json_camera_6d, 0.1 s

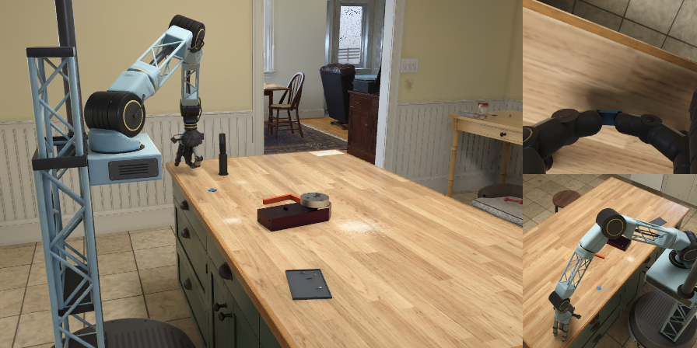R -323 -36 2282, 1 96 27, -59 -21 78, 12, tips 0 -20 158, 30 103 174, 0 15 160, -30 95 176. Camera 1362, 0 -96 -26
{"arm": {"position": [-0.323, -0.036, 2.282], "rotation": [-0.808, 0.163, -0.566, -0.589, -0.212, 0.780], "gripper": 0.012, "thumb": [0.000, -0.020, 0.158], "index": [0.030, 0.103, 0.174], "middle": [0.000, 0.015, 0.160], "ring": [-0.030, 0.095, 0.176]}}

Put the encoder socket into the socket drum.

{"arm": {"position": [-0.307, -0.041, 2.261], "rotation": [-0.808, 0.162, -0.566, -0.589, -0.212, 0.780], "gripper": 0.000, "thumb": [0.000, -0.016, 0.156], "index": [0.030, 0.108, 0.170], "middle": [0.000, 0.010, 0.157], "ring": [-0.030, 0.094, 0.176]}}
